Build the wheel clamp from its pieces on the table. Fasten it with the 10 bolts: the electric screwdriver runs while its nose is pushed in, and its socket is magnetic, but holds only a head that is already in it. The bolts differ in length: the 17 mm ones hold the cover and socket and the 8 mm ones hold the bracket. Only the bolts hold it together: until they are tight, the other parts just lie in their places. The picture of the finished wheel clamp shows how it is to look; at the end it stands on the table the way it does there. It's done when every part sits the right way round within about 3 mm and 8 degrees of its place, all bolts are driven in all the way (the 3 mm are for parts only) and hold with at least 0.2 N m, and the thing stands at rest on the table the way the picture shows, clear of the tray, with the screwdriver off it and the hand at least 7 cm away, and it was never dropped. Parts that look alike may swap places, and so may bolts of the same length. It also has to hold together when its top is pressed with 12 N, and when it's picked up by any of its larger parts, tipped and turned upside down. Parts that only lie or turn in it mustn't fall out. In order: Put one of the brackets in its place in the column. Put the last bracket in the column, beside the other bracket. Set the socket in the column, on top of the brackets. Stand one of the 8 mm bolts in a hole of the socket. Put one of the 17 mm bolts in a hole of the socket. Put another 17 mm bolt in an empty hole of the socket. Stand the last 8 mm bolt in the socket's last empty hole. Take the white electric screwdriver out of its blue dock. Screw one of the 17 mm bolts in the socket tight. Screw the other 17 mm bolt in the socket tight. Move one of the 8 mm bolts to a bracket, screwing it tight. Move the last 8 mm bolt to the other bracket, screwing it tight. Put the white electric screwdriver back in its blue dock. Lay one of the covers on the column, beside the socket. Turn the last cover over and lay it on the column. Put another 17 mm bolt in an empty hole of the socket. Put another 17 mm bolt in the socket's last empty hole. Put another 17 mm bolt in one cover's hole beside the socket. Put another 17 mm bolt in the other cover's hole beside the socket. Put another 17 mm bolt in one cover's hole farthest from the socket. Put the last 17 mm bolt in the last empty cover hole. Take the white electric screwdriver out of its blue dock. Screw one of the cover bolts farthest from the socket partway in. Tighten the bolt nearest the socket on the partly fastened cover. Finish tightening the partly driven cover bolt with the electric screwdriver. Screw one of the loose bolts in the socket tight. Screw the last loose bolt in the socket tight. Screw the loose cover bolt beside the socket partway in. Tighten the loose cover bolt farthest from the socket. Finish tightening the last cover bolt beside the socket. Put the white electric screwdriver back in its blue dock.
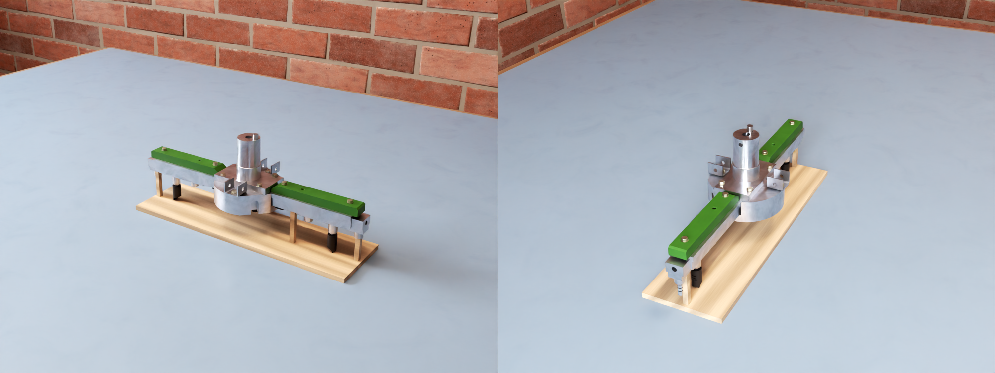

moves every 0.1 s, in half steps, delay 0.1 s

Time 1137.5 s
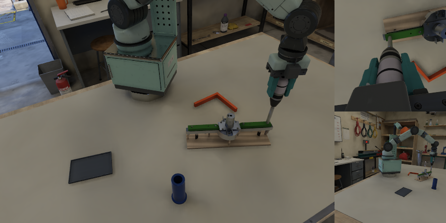C543 R584614389500600500400500500036e523519429

hold
R500508500
R500508500
hold
hold
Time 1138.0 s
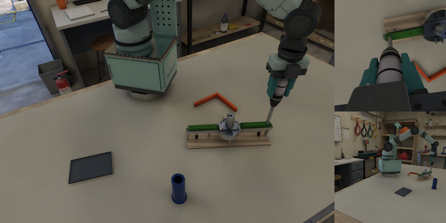C543 R584614390500600500400500500036e523519429

hold
R500508500
hold
hold
hold
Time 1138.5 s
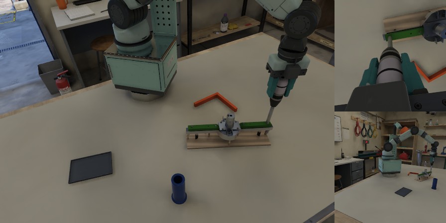C543 R584614390500600500400500500036e523519429

R500508500
hold
hold
hold
hold
R500510500
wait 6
R499508502
hold
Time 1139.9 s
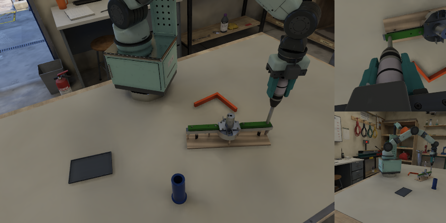C543 R584615390500600500400500500036e523520429

hold
R500506500
R498500499
R498494499
R497490501
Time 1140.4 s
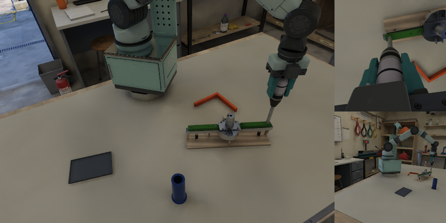C543 R584614390500600500400500500036e523519429

R497488501
R496484499
R489482498
R479484498
R465482498
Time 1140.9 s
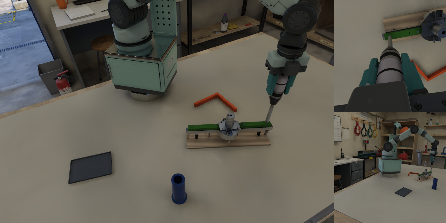C543 R583611389500600500400500500036e521517430

R452480497
R443482498
R442486500
R448490499
R459494497
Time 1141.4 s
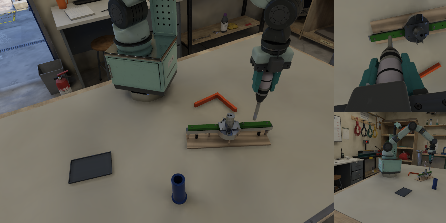C543 R570607389501600499400501500036e513508431

R474498499
R486500500
hold
hold
hold
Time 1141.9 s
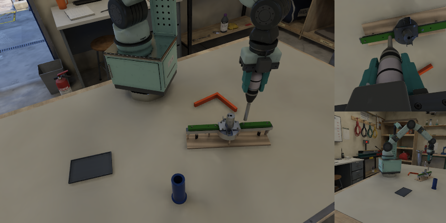C543 R563607388500600500400500500036e509505431

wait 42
R499502502
R499506504
R498508506
R498508506
R499506504
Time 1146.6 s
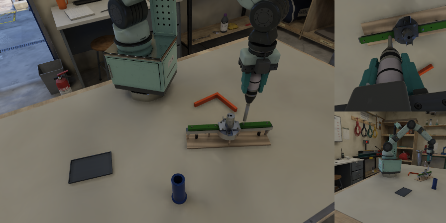C543 R563609389500600500400500500036e509505431

R500506500
R501506498
R500506500
R500504500
R500502500
